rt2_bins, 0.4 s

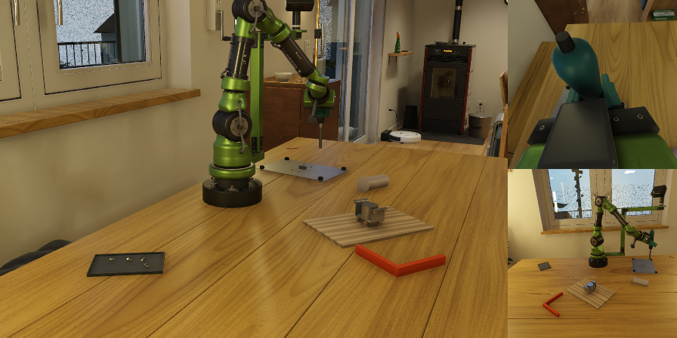R 110 419 961, -22 82 -54, 96 27 2, 35. Camera 716 -1305 1244, -43 87 -26, 90 45 1

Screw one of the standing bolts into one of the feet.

0 109 129 103 127 131 174 255
